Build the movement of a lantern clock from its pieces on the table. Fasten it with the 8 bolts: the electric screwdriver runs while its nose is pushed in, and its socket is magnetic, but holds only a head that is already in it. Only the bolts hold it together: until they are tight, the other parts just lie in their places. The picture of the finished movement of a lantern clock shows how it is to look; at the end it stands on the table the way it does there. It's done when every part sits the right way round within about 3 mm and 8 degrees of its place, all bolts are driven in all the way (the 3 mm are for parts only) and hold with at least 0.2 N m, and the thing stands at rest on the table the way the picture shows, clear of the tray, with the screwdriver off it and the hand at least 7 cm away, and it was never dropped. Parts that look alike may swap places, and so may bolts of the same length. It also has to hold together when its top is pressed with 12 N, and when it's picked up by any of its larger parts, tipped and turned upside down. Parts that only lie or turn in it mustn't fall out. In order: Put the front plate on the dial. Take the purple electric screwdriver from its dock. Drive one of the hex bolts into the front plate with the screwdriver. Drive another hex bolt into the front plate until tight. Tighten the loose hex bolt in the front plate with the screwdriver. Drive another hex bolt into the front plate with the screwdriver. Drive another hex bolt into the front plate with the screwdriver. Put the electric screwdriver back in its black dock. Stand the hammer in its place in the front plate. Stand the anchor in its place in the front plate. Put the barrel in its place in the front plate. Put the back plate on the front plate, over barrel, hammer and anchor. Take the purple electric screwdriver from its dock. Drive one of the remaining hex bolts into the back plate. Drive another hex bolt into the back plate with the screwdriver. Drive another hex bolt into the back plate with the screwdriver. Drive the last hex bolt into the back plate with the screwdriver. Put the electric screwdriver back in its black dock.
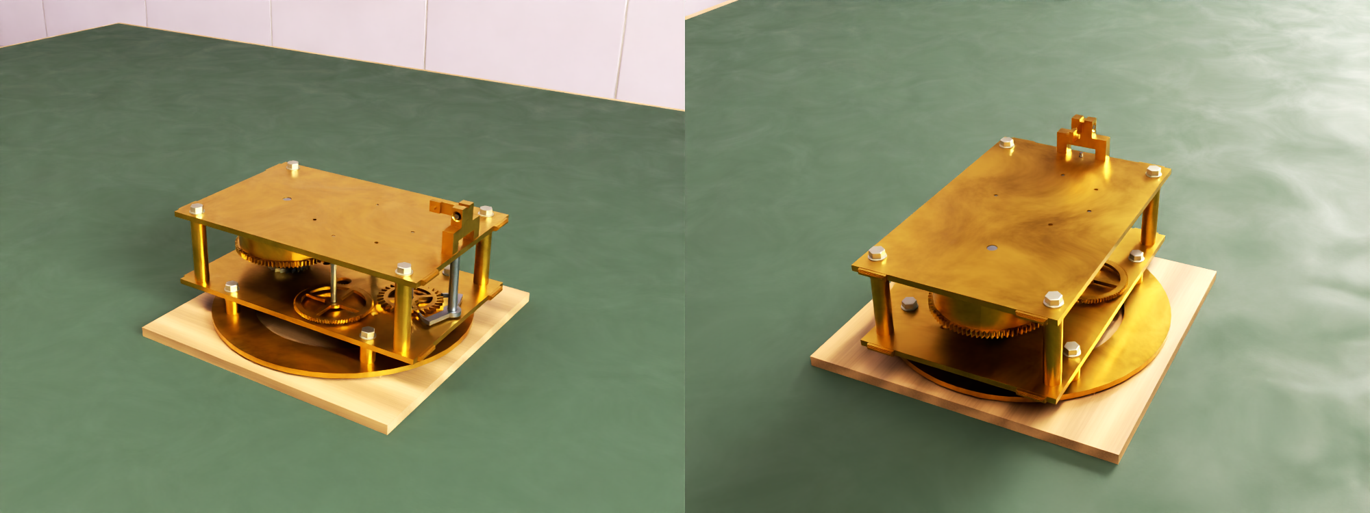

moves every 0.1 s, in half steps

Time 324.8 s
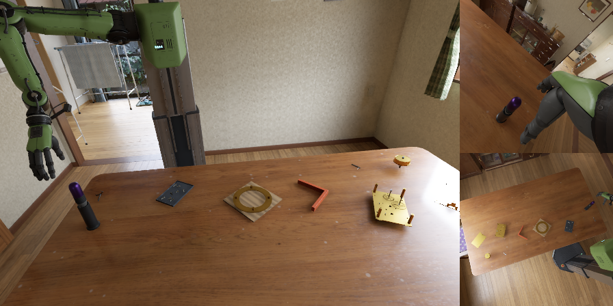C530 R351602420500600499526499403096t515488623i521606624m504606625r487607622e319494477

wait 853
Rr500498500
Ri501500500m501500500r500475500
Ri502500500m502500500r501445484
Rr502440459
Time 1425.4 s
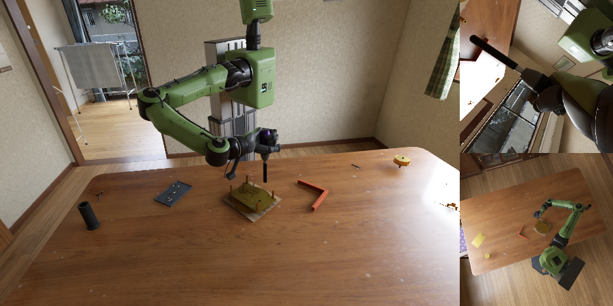C530 R539592417599502486514503599000t535565602i520538568m505536568r491533562e435561441

R485536504502502500500
R476556502500504502500m501507491
R472560503499504504500
R472554505499504504500
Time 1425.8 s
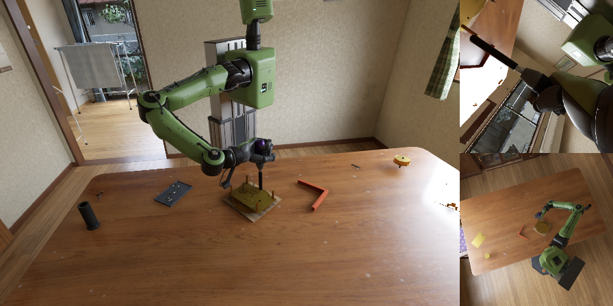C530 R535602417599502484516503599000t535565602i520538568m506536568r491533562e434565443

R481540505t498504497
R488526503501502504500
R496514501
Rt499503499
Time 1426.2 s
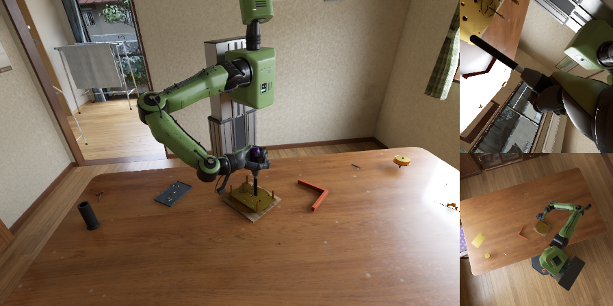C530 R531609418598503482518503598000t534565601i520538568m506536568r491533562e433566444

Rt500501500
hold
Rt500501499
Rm500507491
Rr499510491
R500498500t499502499
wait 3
Rt498503498
Rm499508491
Rr499510492
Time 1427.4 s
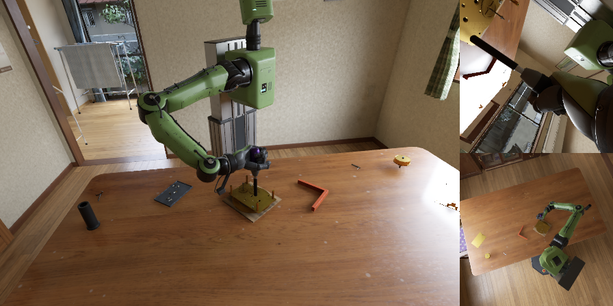C530 R531609418598503482518503598000t535565602i520537568m506536568r491533562e433566444

Rt499503498
hold
Rt499504498
hold
Rm500507491
Ri502508487
hold
Rt499503498m501508491
Rt499501499
Rr499511492
Rt500501499
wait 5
Rm500507491
hold
Ri501509488
Rr499511493
Rm499507491
hold
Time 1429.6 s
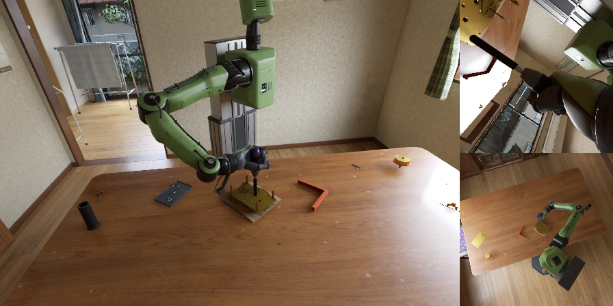C530 R531609418598503482518503598000t535564602i520537568m505536568r491534562e433566444

Rt499502499
Rt498502499
Rr499510492
Rt498503499
Rt499502499
Rm500507491
Rt500501499
hold
Ri501509488
Rt499502499m501507491
hold
hold
Rt499503499
hold
hold
Rt498503498
Rm500507491r500510492
Rt498504497
Rt499503498
Rt500501499
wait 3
Rt499502499m499507491r499510492
hold
hold
Rt499503499
hold
hold
Rt498503498m500507491
hold
Rt498504497
hold
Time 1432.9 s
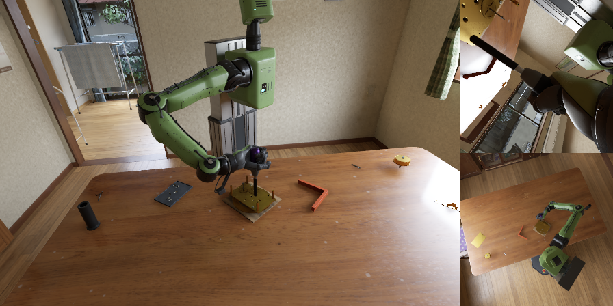C530 R531609418598503482518503598000t534565602i520538568m505536568r491533562e433566444

hold
Rr499510491
Ri501508487m501507491
hold
Rt499504497
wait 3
Rt499504498r499510492
hold
R499502502m500507491
R495504505500498502500t499505497
R491508506499496502500
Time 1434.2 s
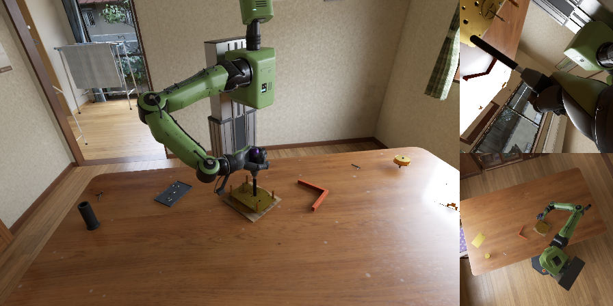C530 R531609418599503483517503599000t535565602i520537568m506536568r491533562e433566444

R489512507
R493520504500504502500
R496530499500512502500
R497536495500518502500m499507491
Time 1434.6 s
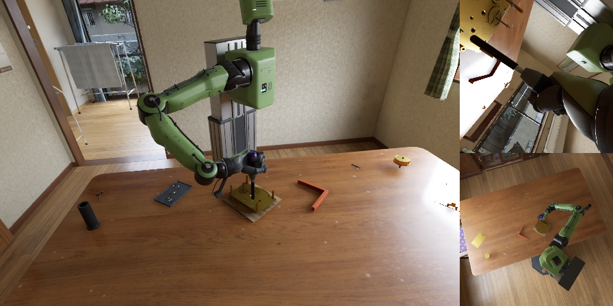C530 R529614418598503479521504598000t535565602i520537568m506536568r491533562e432567445

R498538492500520502500
R498536492500520502500t498505497
R498528492500516502500
R499516496500510502500
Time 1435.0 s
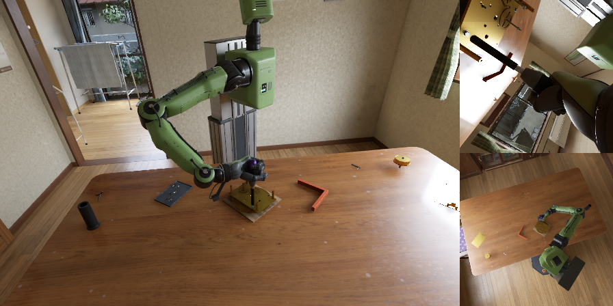C530 R528621416594504467533503594000t534565602i520537568m505536568r491533562e430574449

R501508498r499511493
R502502500i502508488m500507491
hold
Rt499503498
Rt500501499
Rm501507491
Rt500501499
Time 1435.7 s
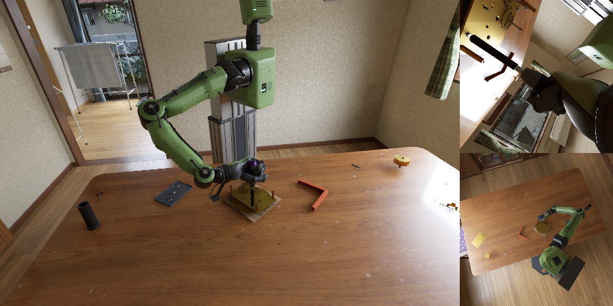C530 R528622416594504466534503594000t535564602i520537568m506536568r491533562e430574450

Rr499510492
hold
hold
hold
Rm500507491
Ri501508487
hold
hold
hold
Rt499502499
Rm499507491
Rt498502499
Rr499510492
Rt498503499i501509488
Rt499502499
hold
Rm500507491
hold
hold
hold
Rt499503498
Rm501507491
hold
hold
Rt499503498
Rt499504498
hold
hold
Rt499504497m500507491
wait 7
Rm499507491
Rt499504497
hold
hold
hold
Rt498504498m500507491
hold
hold
hold
hold
hold
Rm501507491r499510491
Rt499505498
hold
Rt499502499
Rt500501499
Ri501508487
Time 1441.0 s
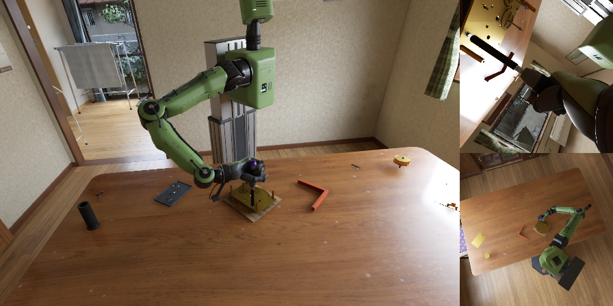C530 R528622416594504466534503594000t535564603i520537568m506536568r491533562e430574450

hold
Rm500507491
Rt499502498
R502500501r499511492
Rt499503498
hold
Rt498503498
hold
hold
Rt499503498
Rm499507491
Rt499504498
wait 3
Ri502508488m500507491
hold
hold
Rt499502499
Rt500501500
Rm501507491
hold
Rr500511493
Ri501509488
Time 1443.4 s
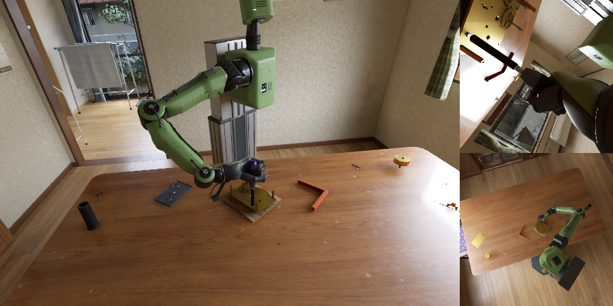C530 R528622416594504466534503594000t536564603i520537568m506536568r491533562e430574450

hold
hold
Rm500507491
Rr499510492
Rt499502498
Rt498502498
Rt498503498m499507491
Rt498503498
Rt499502499r499510492
Ri501508488
Rt500501500
hold
Rm500507491
Rt499502499
Rt499503498
Rr498510492
hold
hold
Rt498503498r499510492
Rt498504498m501507491
Rt498504497
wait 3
Rt499504498r500510492
Rm500507491
hold
